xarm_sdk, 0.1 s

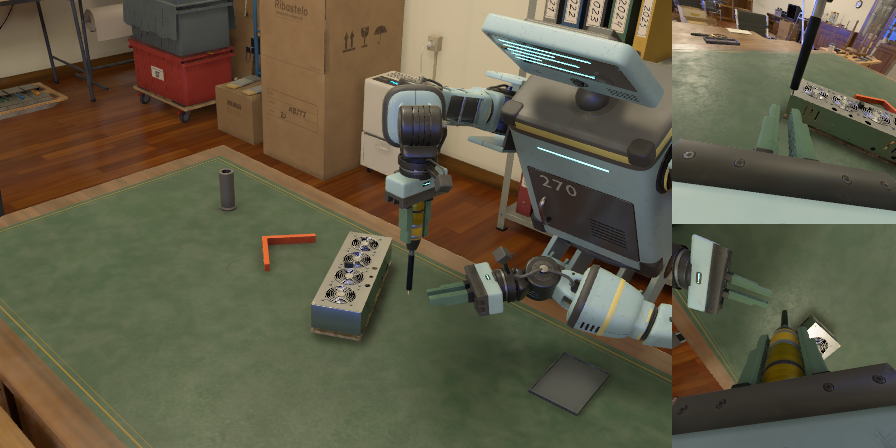R 627 -59 257, 0 4 -100, 100 -9 0, 32. L 595 -23 116, 75 -63 -18, -64 -76 0, 12. Base. Camera 1561 674 918, -62 -62 -48, -72 70 2
right.set_servo_cartesian([627.0, -59.4, 256.6, -179.9, -2.1, 84.8])
right.set_gripper_position(251)
left.set_servo_cartesian([594.7, -23.0, 115.7, -179.0, -79.7, -41.1])
left.set_gripper_position(93)
base.move(0.0, 0.0, 0.0)

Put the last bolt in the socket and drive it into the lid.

right.set_servo_cartesian([657.1, -99.4, 245.8, -180.0, -2.0, 84.7])
right.set_gripper_position(3)
left.set_servo_cartesian([594.8, -23.1, 115.7, -179.0, -79.7, -41.1])
base.move(0.0, -0.1, 0.0)
